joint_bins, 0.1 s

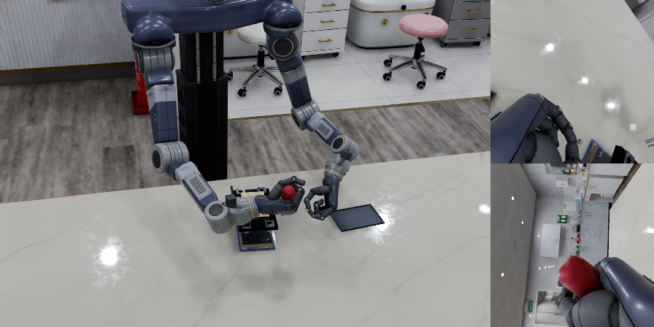R joints 4 42 -18 44 120 -71 21, 594 34 298, -34 78 53, 81 53 -25, 0, tips 35 62 103, 20 36 71, 5 36 68, -9 32 63, -22 31 60. L joints 67 22 -70 88 62 -63 55, 502 114 88, 2 -95 -31, -75 -22 62, 0, tips 17 -40 106, 19 -51 108, 7 -45 62, -10 -43 56, -22 -42 51. Torso joints 591. Base. Camera 1620 -558 1149, -76 32 -57, 38 93 2

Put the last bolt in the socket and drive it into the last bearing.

123 131 129 126 129 144 137 0 128 128 128 128 128 128 128 128 128 128 128 128 128 128 128 126 128 129 128 128 128 132 0 128 128 128 128 128 128 128 128 128 128 128 128 128 128 128 128 128 128 128
